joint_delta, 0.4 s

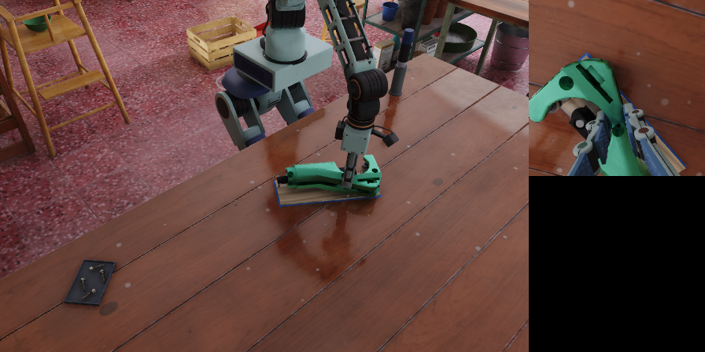R joints 35 42 15 89 -12 53 -47, 523 -226 68, -4 1 -100, 52 -85 -3, 21. Torso joints 279. Base. Camera 1044 -971 880, -56 48 -68, 66 76 0

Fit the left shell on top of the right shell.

R501505500491501505498479
